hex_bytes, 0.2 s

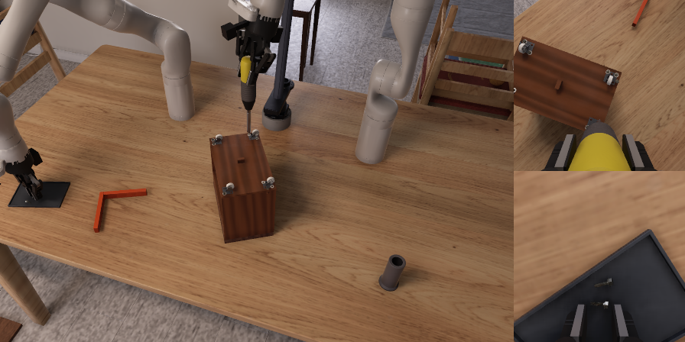R -630 933 835, 0 100 0, -80 0 60, 20. L -18 583 905, -26 95 -15, -53 -1 85, 37. Camera 967, 0 71 70, 100 -1 0

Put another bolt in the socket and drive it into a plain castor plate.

7F87F5839800800800C407F680C821800800800B3B
